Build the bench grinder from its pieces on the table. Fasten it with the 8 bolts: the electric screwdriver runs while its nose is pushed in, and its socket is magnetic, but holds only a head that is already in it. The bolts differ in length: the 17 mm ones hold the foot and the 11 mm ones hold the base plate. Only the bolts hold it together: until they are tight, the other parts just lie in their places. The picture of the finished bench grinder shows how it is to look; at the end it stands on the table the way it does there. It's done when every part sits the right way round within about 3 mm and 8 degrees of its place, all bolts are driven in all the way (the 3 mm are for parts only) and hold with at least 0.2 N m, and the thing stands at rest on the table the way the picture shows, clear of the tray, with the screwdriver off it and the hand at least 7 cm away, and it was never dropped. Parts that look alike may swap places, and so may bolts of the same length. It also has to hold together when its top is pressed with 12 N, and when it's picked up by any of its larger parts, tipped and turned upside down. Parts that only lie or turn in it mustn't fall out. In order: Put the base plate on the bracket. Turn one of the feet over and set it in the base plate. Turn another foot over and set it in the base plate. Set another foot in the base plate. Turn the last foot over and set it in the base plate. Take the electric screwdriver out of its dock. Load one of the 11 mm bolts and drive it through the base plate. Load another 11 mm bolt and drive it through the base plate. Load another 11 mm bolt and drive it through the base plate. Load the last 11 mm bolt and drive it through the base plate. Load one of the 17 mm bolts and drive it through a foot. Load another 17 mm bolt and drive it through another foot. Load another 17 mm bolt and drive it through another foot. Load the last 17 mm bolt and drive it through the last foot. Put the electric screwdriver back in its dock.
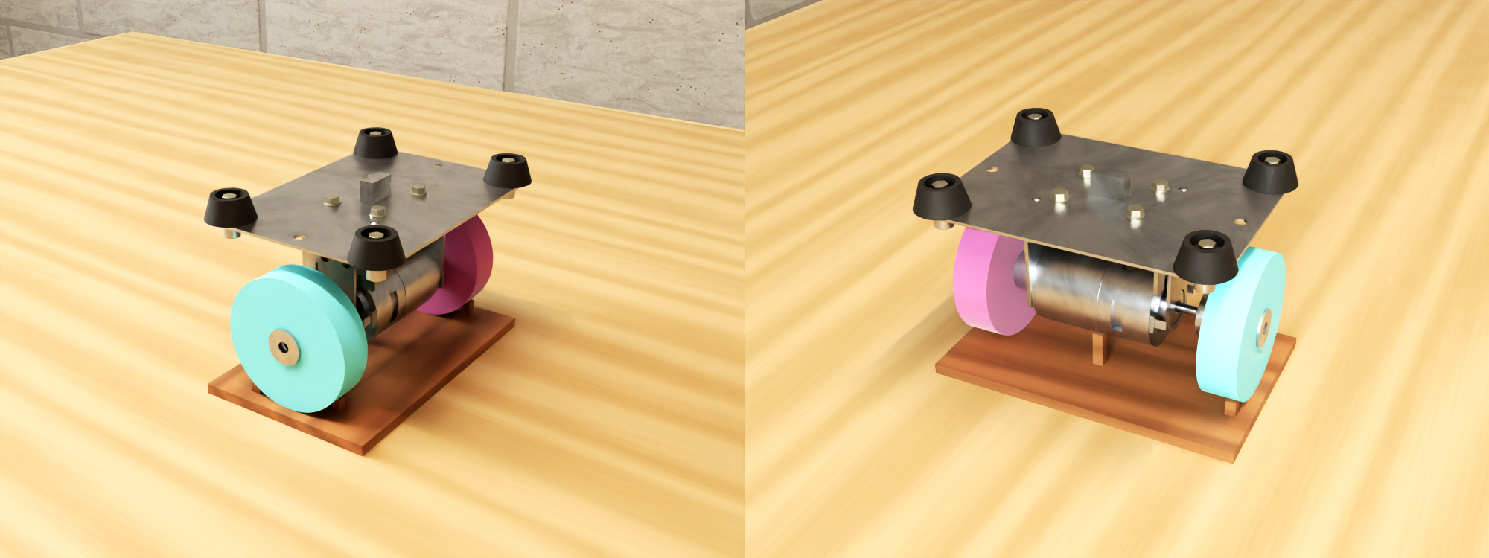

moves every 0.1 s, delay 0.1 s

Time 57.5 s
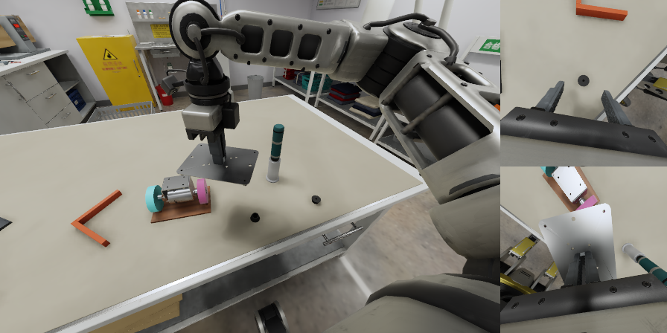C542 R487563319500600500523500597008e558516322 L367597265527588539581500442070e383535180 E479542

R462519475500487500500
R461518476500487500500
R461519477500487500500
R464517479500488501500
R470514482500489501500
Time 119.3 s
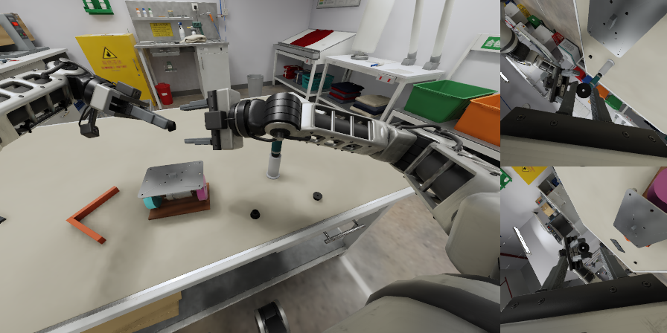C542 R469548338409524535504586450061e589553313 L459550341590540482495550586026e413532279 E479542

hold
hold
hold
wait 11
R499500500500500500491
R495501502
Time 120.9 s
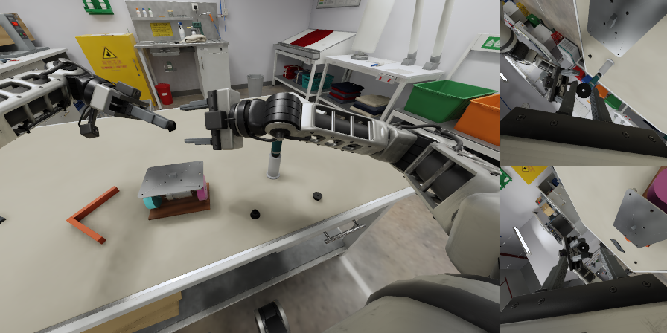C542 R469548337409524535504586450061e589553313 L459550341590540483494550586026e412532279 E479542

R490503504500500500482
R485504506e484510504
R483505507500500500497
R485504506
R489503505
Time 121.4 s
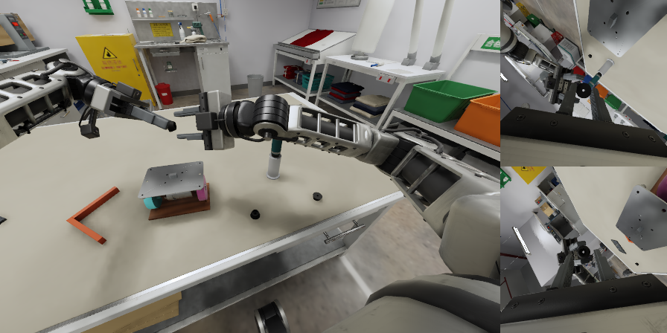C542 R463550340409524534504586450038e582556315 L459551341590541483494550586026e412533279 E479542

R494502503
R497501501
hold
hold
R500500500500500500485
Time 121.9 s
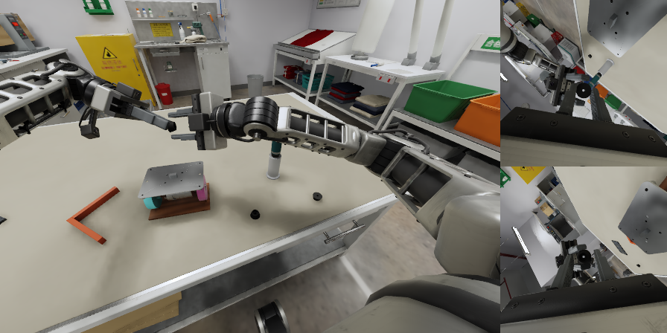C542 R460551341409524534504586450038e579557316 L459551341590540483494550586026e412533279 E479542

hold
R500500500500500500477
hold
hold
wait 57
L500500500500500500515
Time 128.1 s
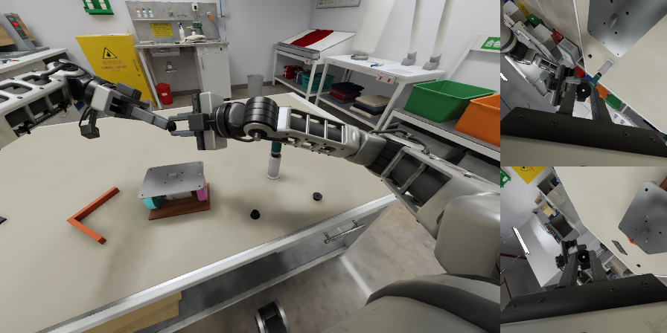C542 R460551341409524534504586450022e579557316 L459551341590540483494550586026e412533279 E479542

L500500500500500500509
hold
hold
L499500500500500500507
hold
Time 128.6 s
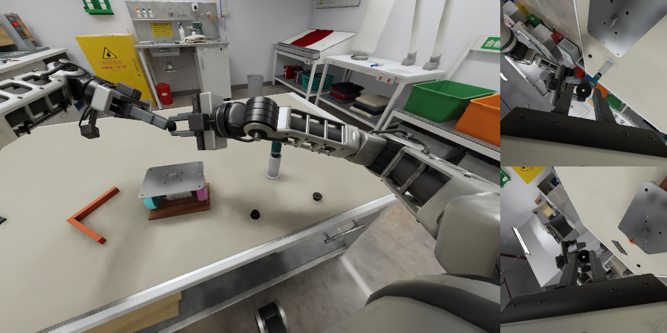C542 R460551341409524534504586450022e579557316 L459551341590540483494550586036e412533279 E479542

L499500500
hold
L498500499
L494499499
R500500499501499499500 L487497499500500500511
R501501499503498497500 L478494500
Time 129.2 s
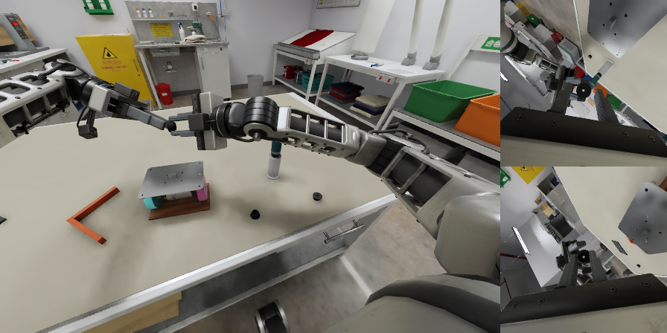C542 R460551341409524534504586450022e579557316 L457551341590540483494550586042e412533278 E479542

R502502499503498497500 L479494501
L489497501
L498500500
Le502494501
hold
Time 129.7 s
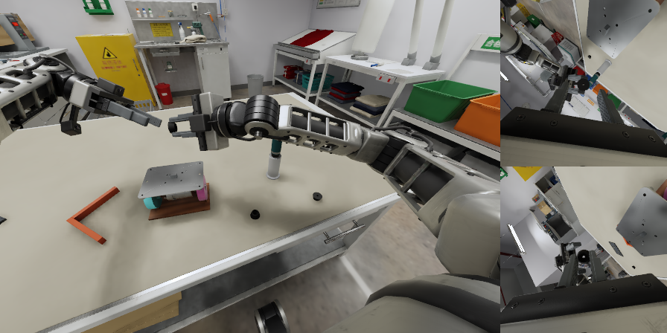C542 R460551341409526533508588453022e580556316 L450549341590541483494550586053e416531280 E479542

Le502492501
hold
Le502494501
hold
R500500500501499499500 L499500500500500500513e502495501
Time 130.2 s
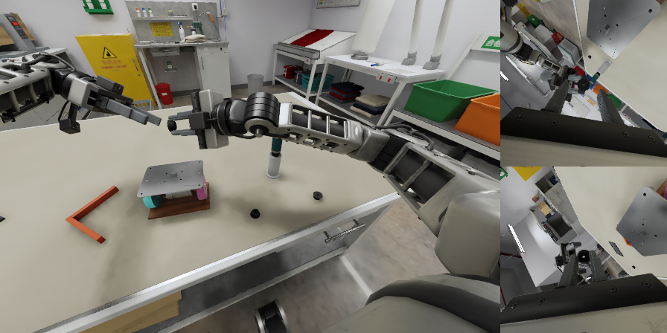C542 R460550341409526533508588453022e580555317 L450548341590540483494550586053e417527281 E479542

R500501500502498497500 L494499499501500500500
R502503499504497496500 L490499498
R502504499504496495500 L487500498502501501500
R502503499504496495500 L488499498502501501500
R502503499505496494500 L490499497
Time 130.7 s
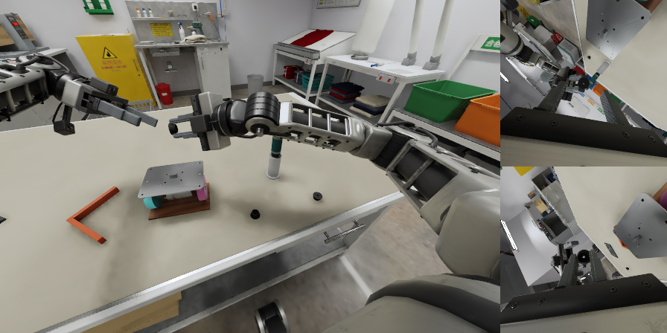C542 R461552341409529531513589456022e581553317 L447548341590541483494549587066e418527281 E479542

R502503498505496494500 L488499496502500500500
R503505498507494492500 L484501494505501502504e485501492
R505508497511490487500e501481503 L478504489508502504500e467498480
R507510496514487482500 L473507483511503505500
R509510495517485479500 L469510476515504507500
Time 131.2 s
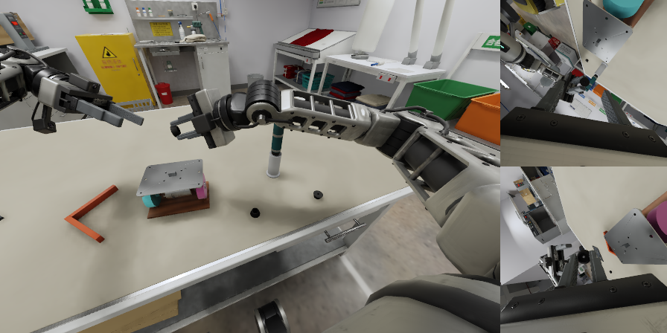C542 R462554339412540525533590471022e581545318 L438548338588545485494542591070e412527278 E479542

R511514495519483476500 L468516471517504509500
R512514496521482475500 L467518469518505510500
R512514496521482475500 L467518467517505511500
R512514496520483476500 L467518467516505512500
R513513497520483476500e486479503 L466518467516505513500
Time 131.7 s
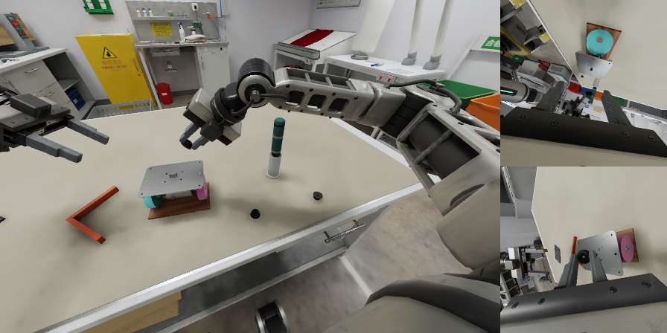C542 R468561337429568519571569515022e578535320 L421556324579561495498511599070e388524255 E479542

R513513498520482475500 L465517468515505514500
R513512498520482475500 L465517469514505515500
R512510498519484477500 L465517469513505516500
R510508498517486481500 L465518468512505517500
R507506499512490486500 L465518468511505518500
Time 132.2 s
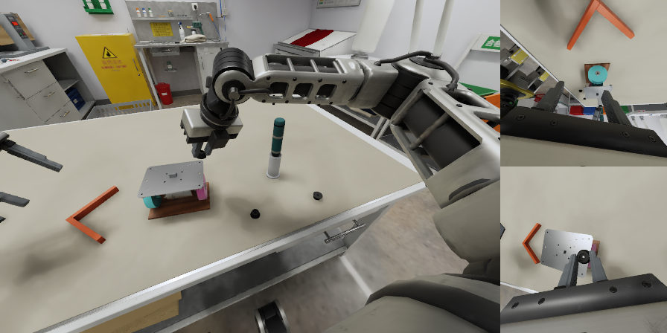C542 R475568335458586528580520557022e570525322 L402566307561579509508483598070e377525231 E479542

R505504500507494491500 L465518469509504518500
R503501500503497495500 L465516469508504518500
L464515468508505519500
L463515467507505520500
L464514467505505520500
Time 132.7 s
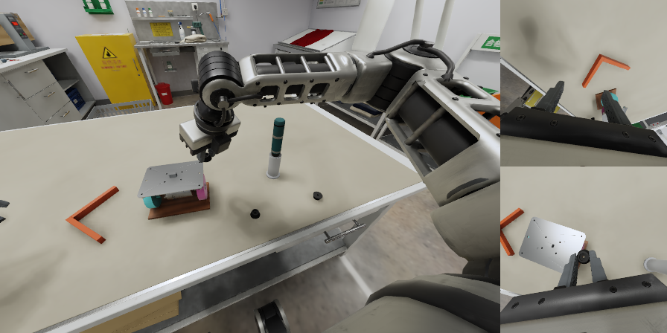C542 R477569335469589535574500567022e566522322 L382575291533592521525470592070e375530208 E479542

L464514468504505520500
L465515468503505520500
L464516468502504520500
L464516467501504521500
L463516466500505521500e514514470
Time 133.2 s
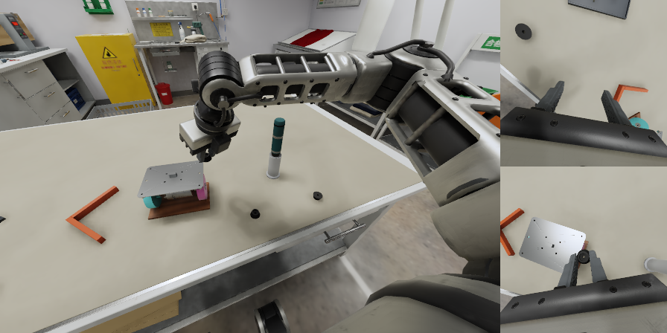C542 R477569335469589535575500567022e566522322 L362583274500596528543475587070e379536189 E479542

Re500498500 L464515466498505520500
L466513468497504519500e515511477
L469511471497504517500
L476510479498503513500
L484506486498501509500
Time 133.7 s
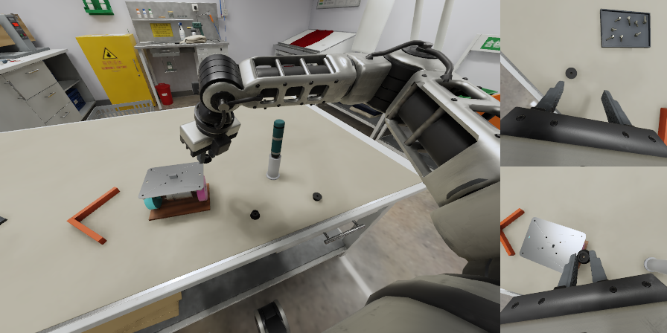C542 R477570335469588535575500567022e566522322 L343591257469591528556494582070e386543175 E479542

L493502493
L498500498500500501500
hold
hold
L500500500
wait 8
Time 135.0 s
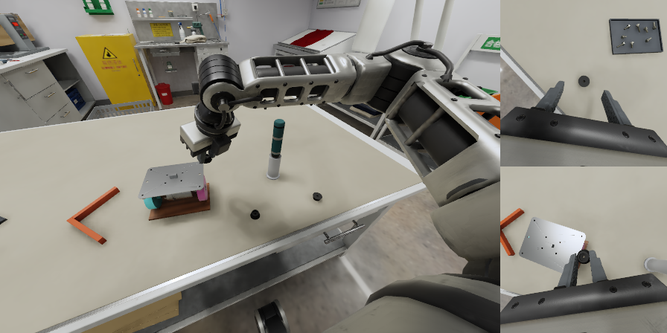C542 R477570335469589535575500567022e566522322 L339593253462588527558500582070e388543172 E479542

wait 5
R497502503
R492505508
R486510514
R480513519
R482515518
R489515513501500501500
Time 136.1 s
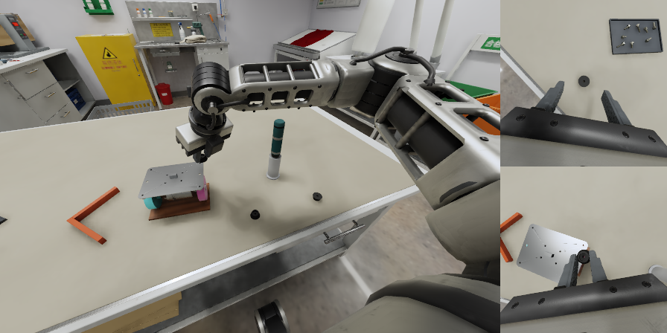C542 R472574341469589534575500567022e561525323 L339593253462588527558500582070e388543172 E479542

R495512506
R499509502
R500506501
R500504500
R500503499
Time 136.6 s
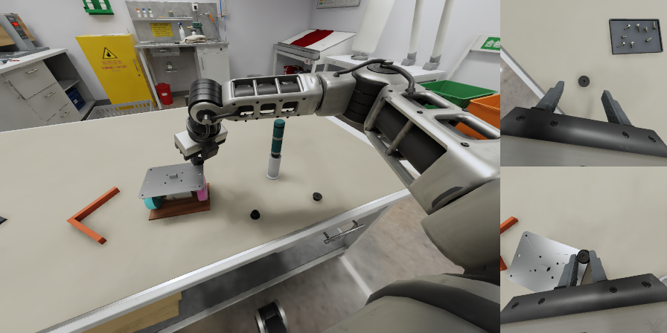C542 R469580344468588535575500567022e558528324 L339593253462588527558500582070e388543172 E479542

hold
hold
hold
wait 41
L500501500500500500489
L498507501
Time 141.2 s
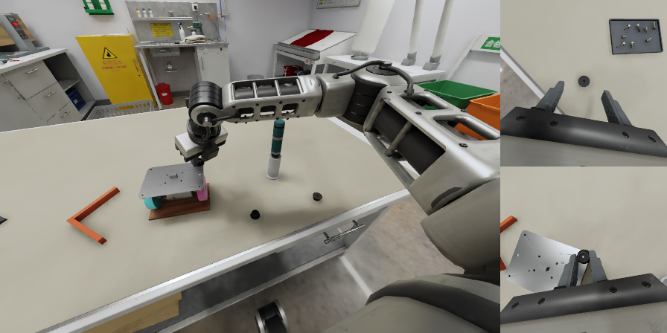C542 R469581344468588535575500567022e558529324 L339593253462588527558500582070e388543172 E479542

R500501500500500500515 L496513503500500500474
R500501501500500500509 L495519505
R500500501500500500505 L494522505500500500497
L494518504
L494512503
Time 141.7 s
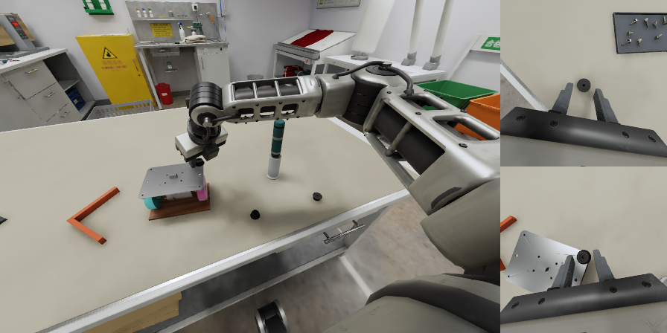C542 R469581344468588535575500567038e558529324 L336601256462588527558500582040e386542175 E479542

R500499499 L496508502e497502504
R501498499e500498500 L497506502
R502494498 L498504501e499502502
R503490496500500500509 L499502501500500500482
R507487492
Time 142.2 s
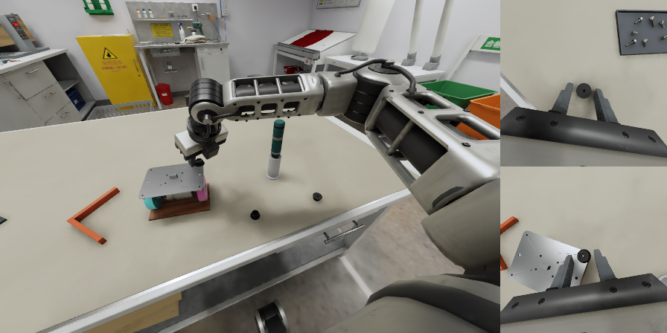C542 R470579344468588535575500567041e559527324 L334604257462588527558500582037e384540177 E479542

R511480489500500500515 L500499500500500500474
R514480486e513486497
R514482485500500500507
R512487487
R508491492
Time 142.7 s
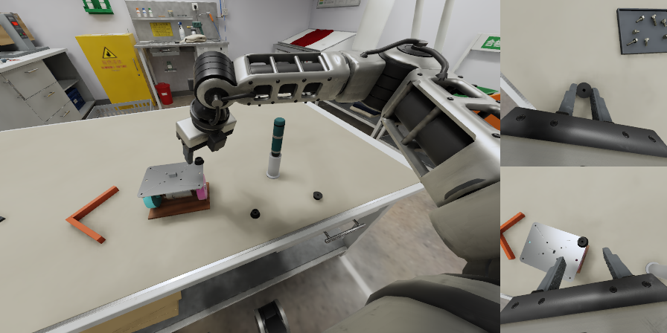C542 R476568337468588535574500567069e564522323 L334604257462588527558500582026e384541177 E479542

R504496496
hold
hold
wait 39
L500499500
L500497500
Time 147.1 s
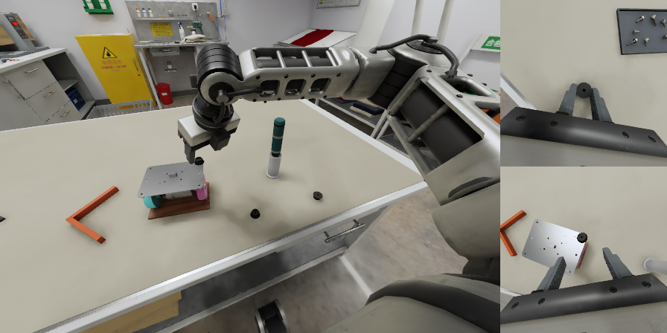C542 R477567335468588535575500567069e566521322 L334604257462588527558500582026e384541177 E479542

L501492500
L502486501
L507481505499498498500
L516479511497496494500
L525481517495495491500
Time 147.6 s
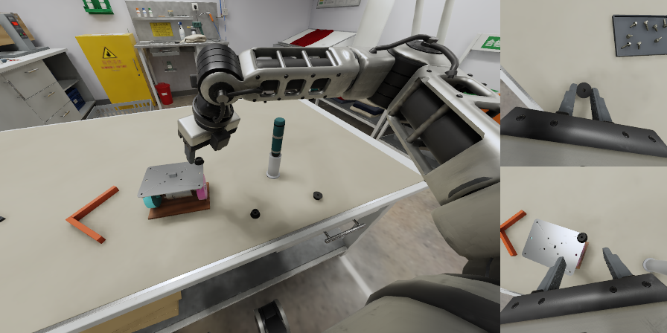C542 R477567335468588535575500567069e566521322 L336598257463589526557499582026e384541177 E479542

L532484522493493489500
L538486525492492487500
L541487528492491486500
L542487529492491485500
L542487529492491485500
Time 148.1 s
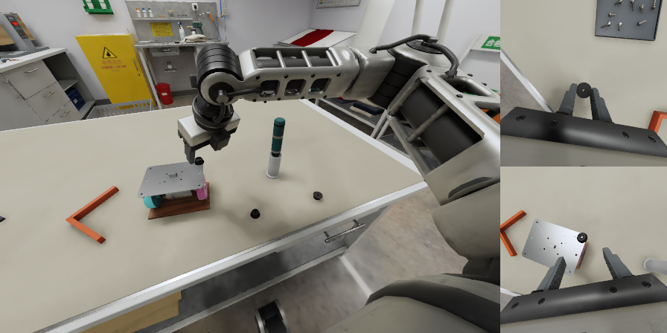C542 R477567335468588535575500567069e566521322 L354590269479597511545500589026e378536192 E479542

R500500500499500501500 L543487529492491486500e492482543
R501499500497502503500 L543487529492491486500
R502497499494505507503 L543486529492491486500
R502494497490509512500 L542486528493491485500e501487541
R502490496486513517495 L542485529493491485500
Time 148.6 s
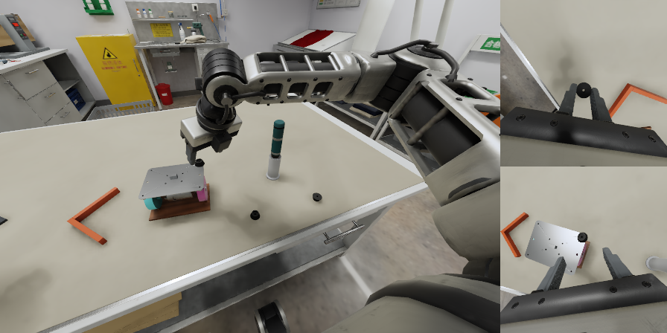C542 R477568335465588533577507564072e568523322 L377584283505600494530505595026e375529215 E479542

R503487496482515521500 L541484530493490486500
R504485496480517524495 L541485531492491486500
R504485497479518525500 L541485531492491486500
R503485496479518525500 L541484531492491486500
R503484497480518525500 L541484531493491486500
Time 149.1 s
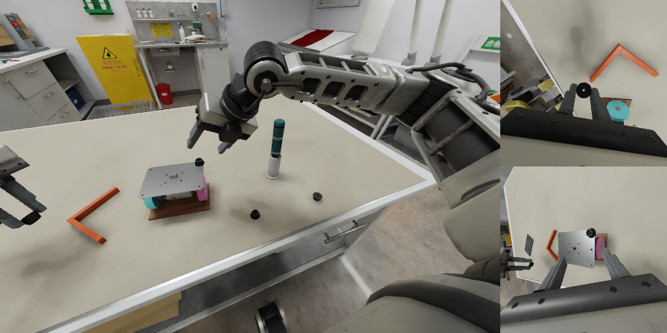C542 R479561333439577520578554531066e584530318 L400575299532593482515514598026e379524237 E479542

R504483498480517525497 L542483531493491486500e516498535
R505483499480517525500 L542483530492490486500
R505484499480518524500 L541483531492490486500
R505483498479518524500e522509485 L540484531493491485500
R504484499480517524500 L540483531493491485500
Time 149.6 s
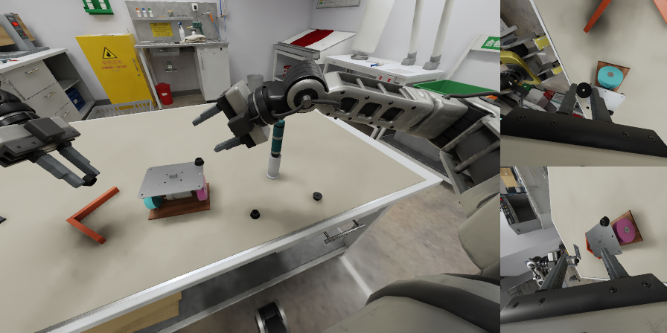C542 R481551332416549522546587483063e598538310 L423566315558578476503527596026e388524256 E479542

R501487502482515521500 L540483530493490486500
R494491505486512517503 L540483530493490486500
R484497507491508512500 L540482530492491486500
R476502508495505507494e475523513 L539483529492491486500
R473505509e469526514 L536484528494492487500
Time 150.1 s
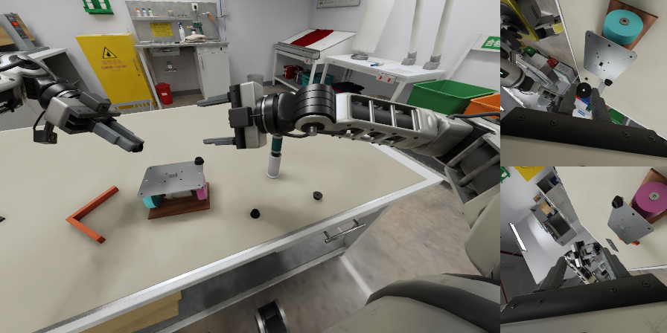C542 R479545333409525534506588452066e600545308 L445556331580556478496541591026e401527271 E479542

R476505508e472523511 L528488523495493490500
R484504506499500500500 L519492517496495493500
R491502503 L511496510498497496500
hold
hold
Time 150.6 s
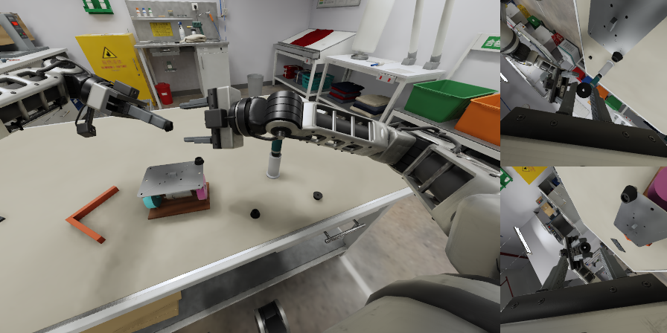C542 R469547337409523535503586450060e588554313 L458550341590541482494550586026e412530278 E479542

hold
hold
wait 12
R499501501500500500492
R494502502
R488504504500500500486
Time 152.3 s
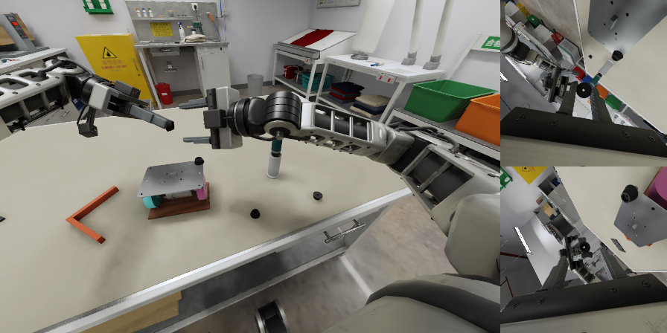C542 R469547337409523535503586450055e588554313 L459550341590541483494550586026e412530278 E479542

R484505506
R483505507500500500497
R486504505
R490503503e488508501
R494502502
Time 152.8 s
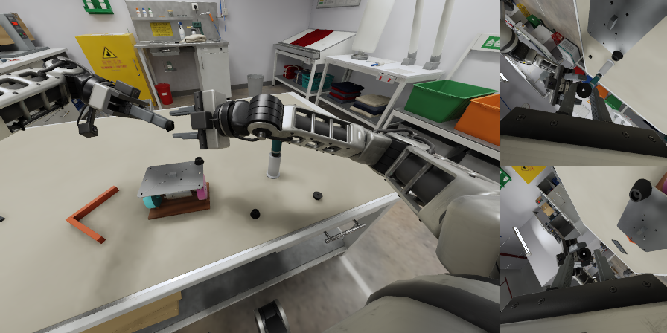C542 R461549340409523535503586450038e580557316 L459550341590541483494550586026e412530278 E479542

R497501502e495507499
hold
hold
R500500500501500500485
hold
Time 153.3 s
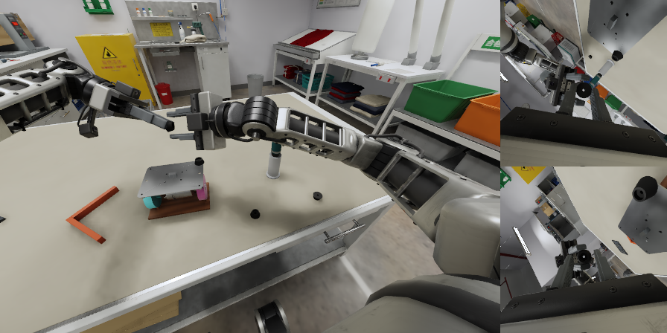C542 R459550341409524535503586450038e578560316 L459550341590541483494550586026e412530278 E479542

R500500500500500500500
R500500500500500500477
hold
hold
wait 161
L500500500500500500515
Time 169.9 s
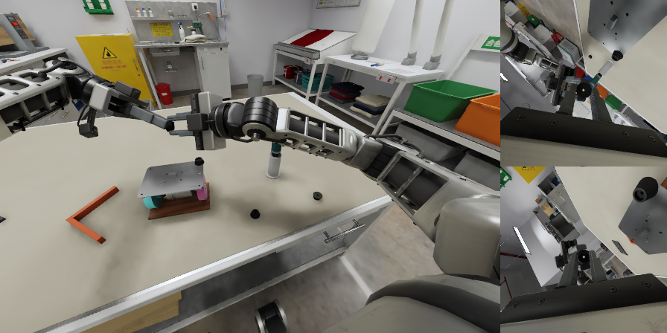C542 R459550341409523535503587450021e578560316 L459550341590541483494550586026e412530278 E479542

L500500500500500500510
hold
hold
L500500500500500500506
hold
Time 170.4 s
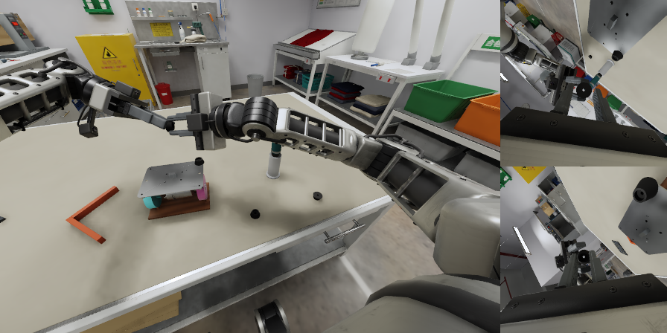C542 R459550341409523535503587450021e578560316 L459550341590541483494550586036e412530278 E479542

L499500500
hold
L499500500
L496499499
L491499496500500500516
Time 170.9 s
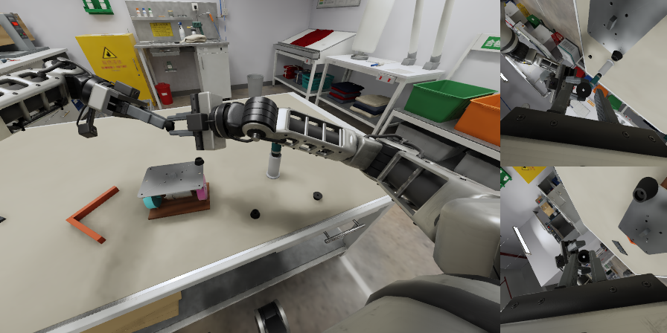C542 R459550341409523535503587450021e578560316 L458550341590541483494550586042e412530278 E479542

L482500492501501501500
R500500499501499499500 L476501486503503502511
R503502496503497496500 L472502480507508505500
R505505493507494492500 L471504475512513508500
R508508488512489487500 L473506474517518512500
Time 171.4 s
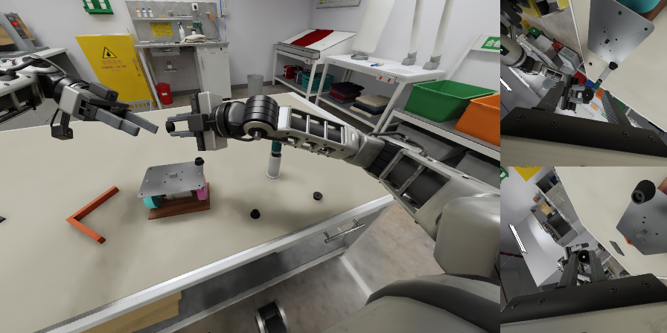C542 R460551340409525534506588452021e579559316 L448551335587545480497545589069e406529275 E479542

R510510485516485482500 L474508475521522515500
R512512483519483479500 L475508477522524517500e487480484
R514513482520482478500 L474507478522524517500
R515513481521481478500 L474506479522524516500
R515513481521481477500 L475507480522524516500
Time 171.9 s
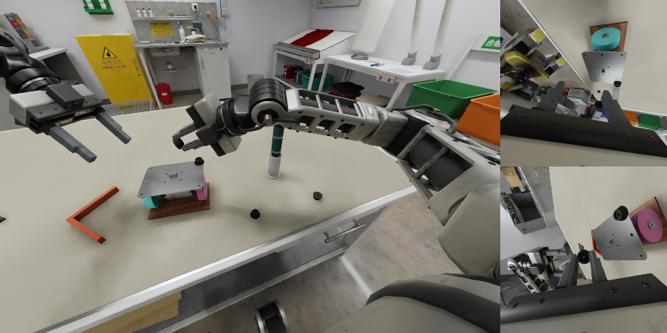C542 R466557331415550519549587490021e583545318 L432555322559577474531509595069e398521266 E479542

R515513482521481477500 L475506480522524516500
R515512483521481477500e492477504 L475505479522524516500
R515512484521482477500 L475504480523524516500
R516511485521482477500 L474504481523524516500
R516512485520482478500 L474504481522524516500
